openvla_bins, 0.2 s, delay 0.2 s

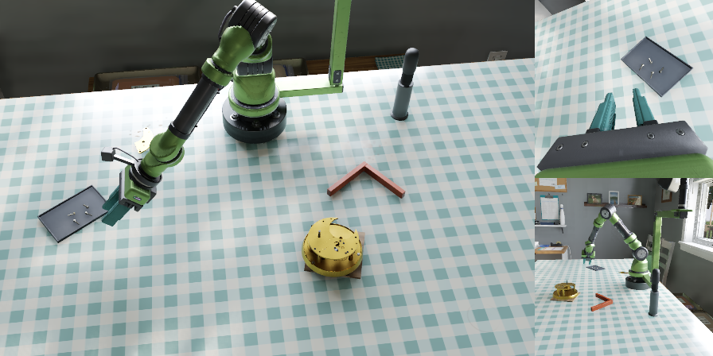R -347 77 1428, -65 62 44, -15 -67 73, 32. Camera 1974, 0 -65 -76

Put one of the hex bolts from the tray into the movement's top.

107 122 145 132 113 130 87
